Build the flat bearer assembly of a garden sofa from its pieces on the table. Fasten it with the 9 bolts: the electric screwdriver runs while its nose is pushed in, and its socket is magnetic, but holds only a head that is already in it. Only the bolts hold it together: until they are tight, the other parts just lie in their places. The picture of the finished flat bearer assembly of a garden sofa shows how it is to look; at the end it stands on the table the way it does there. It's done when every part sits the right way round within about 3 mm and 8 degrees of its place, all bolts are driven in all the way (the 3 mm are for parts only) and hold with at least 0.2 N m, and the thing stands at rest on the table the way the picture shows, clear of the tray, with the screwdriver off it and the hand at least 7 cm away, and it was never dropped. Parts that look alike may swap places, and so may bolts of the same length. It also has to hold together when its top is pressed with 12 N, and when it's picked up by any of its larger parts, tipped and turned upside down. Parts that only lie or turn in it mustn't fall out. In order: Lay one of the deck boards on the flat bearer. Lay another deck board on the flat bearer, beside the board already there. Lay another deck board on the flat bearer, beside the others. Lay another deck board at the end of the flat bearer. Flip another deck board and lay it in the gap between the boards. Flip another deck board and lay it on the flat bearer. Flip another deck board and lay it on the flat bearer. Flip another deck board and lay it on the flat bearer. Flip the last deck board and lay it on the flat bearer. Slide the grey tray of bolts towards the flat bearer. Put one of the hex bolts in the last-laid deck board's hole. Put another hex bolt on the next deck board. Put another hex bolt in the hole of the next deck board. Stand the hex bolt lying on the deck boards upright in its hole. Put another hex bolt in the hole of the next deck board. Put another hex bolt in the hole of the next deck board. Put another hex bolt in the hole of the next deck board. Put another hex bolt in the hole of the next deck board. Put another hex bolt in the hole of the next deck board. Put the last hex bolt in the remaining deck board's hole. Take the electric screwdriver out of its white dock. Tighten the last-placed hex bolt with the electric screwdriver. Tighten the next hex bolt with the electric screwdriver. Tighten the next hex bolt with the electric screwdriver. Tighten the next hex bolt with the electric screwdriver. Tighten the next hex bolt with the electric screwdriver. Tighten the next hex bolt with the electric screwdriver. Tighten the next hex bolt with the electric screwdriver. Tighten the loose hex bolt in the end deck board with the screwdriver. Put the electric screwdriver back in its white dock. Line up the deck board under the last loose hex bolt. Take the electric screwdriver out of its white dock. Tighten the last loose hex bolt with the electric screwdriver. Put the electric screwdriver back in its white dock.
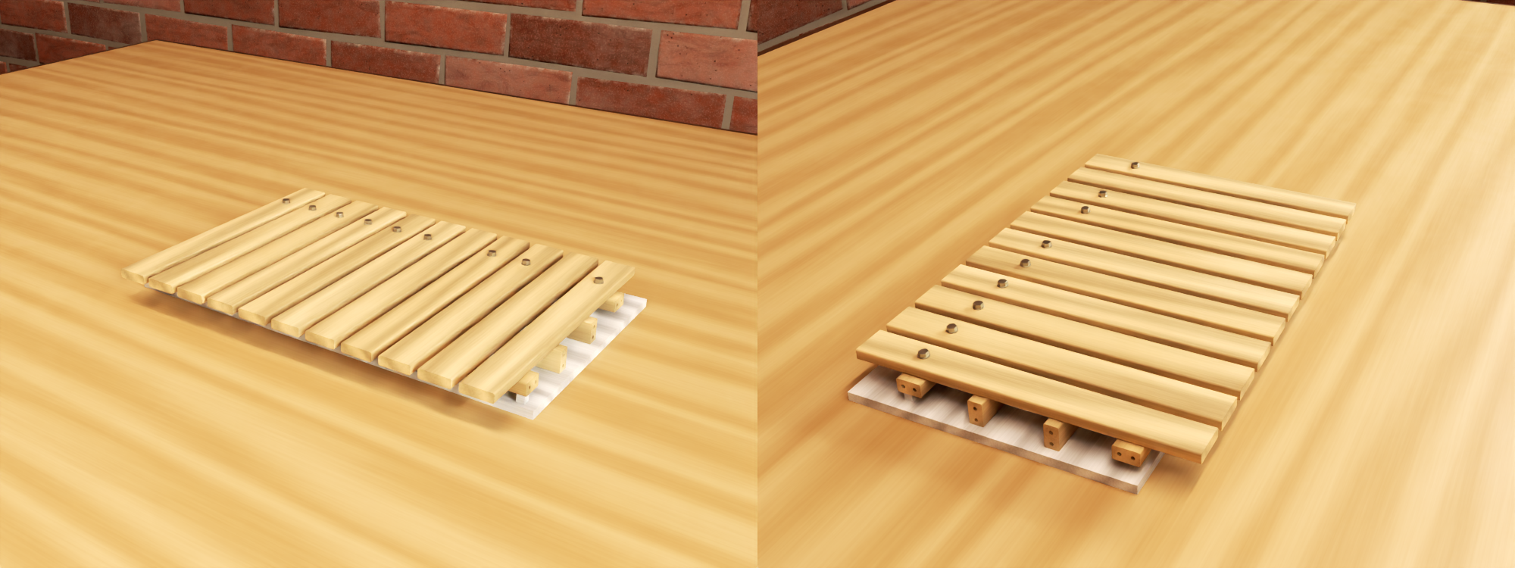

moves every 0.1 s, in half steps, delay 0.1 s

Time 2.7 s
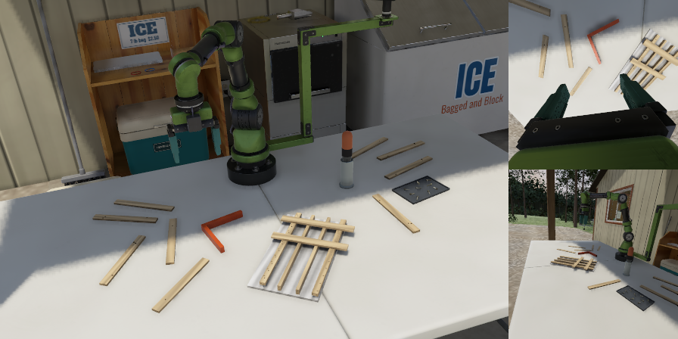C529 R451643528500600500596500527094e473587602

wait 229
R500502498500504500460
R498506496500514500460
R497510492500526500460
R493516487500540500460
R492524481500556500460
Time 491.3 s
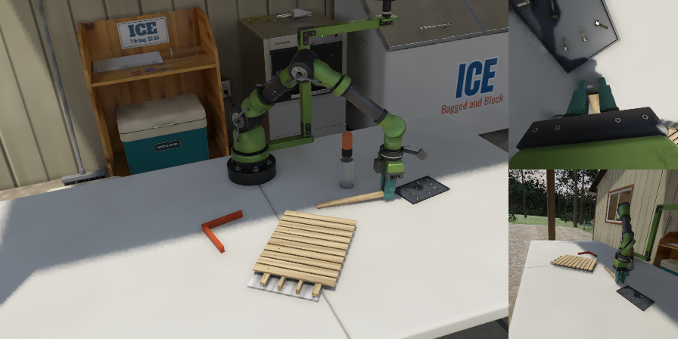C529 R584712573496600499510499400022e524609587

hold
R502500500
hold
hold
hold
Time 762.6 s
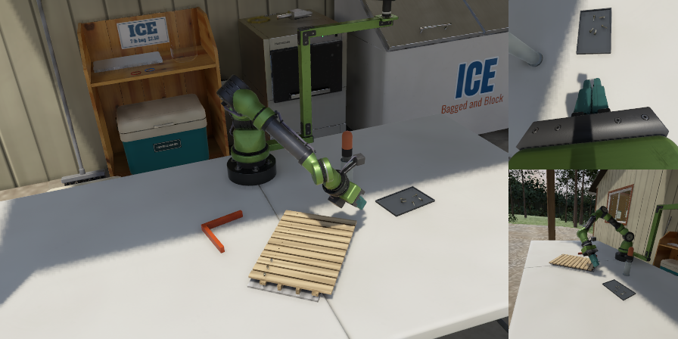C529 R556698542553576538558500418006e476616562

R411490445489538525500e481452546
R411492445489540525500
R411496445489540525500
R409498449493540525500
R407500448495540528500
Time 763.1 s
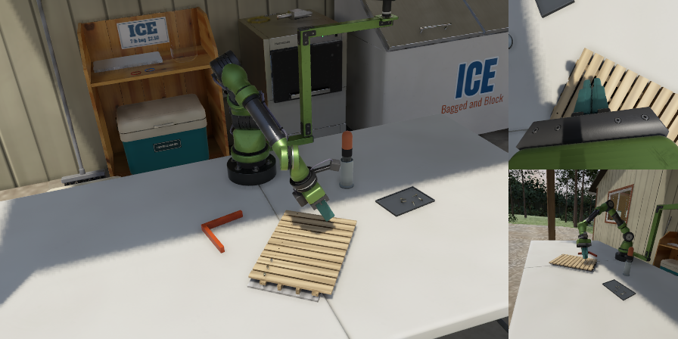C529 R531696527542590511523501403006e471602575

R407502448497540528500
R406502450499540528500e507494507
R404504454501540528500
R408506457503540526500
R419506462504536522500
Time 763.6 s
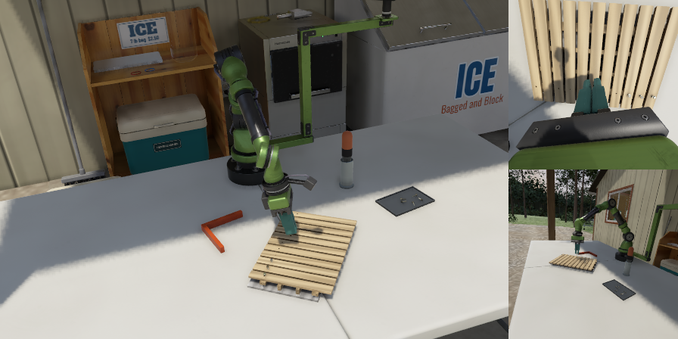C529 R502697512517599498480501402006e475600578

R431504467504528520500
R450504477503520514500
R471504485501514508500
R487502493502506504500
hold
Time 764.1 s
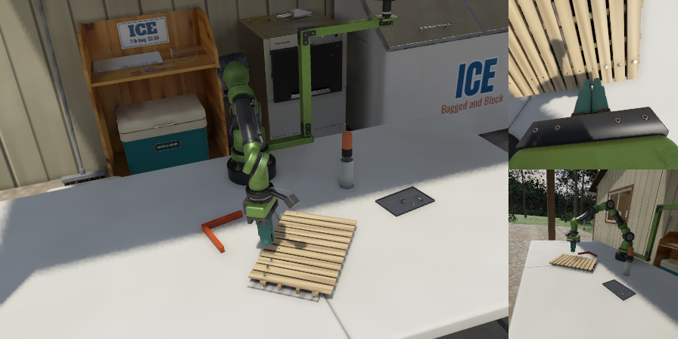C529 R491698507505600498463500407006e476602575

hold
hold
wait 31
R502502498501500506500
R508506497505500513500
R517510494508500521500
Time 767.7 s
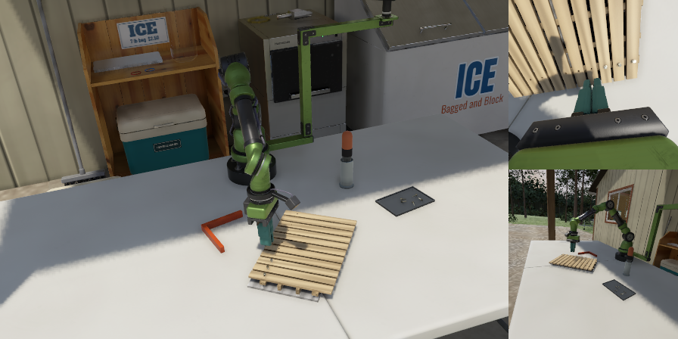C529 R491699506500600500463500407006e479603573

R521512490511500529500
R523514490513500531500
R521512492511500531500
R517510494508500523500
R511510495505500513500
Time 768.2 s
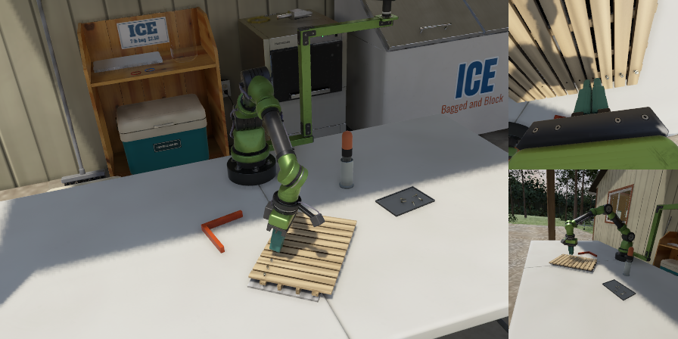C529 R497702504474596510463500407006e493613566

R504510498503500506500
R502510500
R500510500
R498510500
R500508500
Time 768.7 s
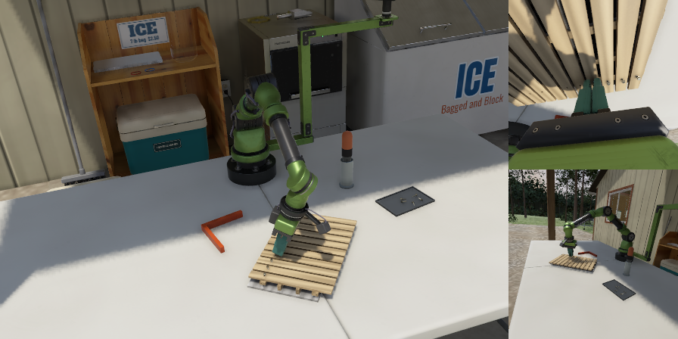C529 R498704504472595511463500407006e494615564

R500506500
hold
hold
hold
hold
hold
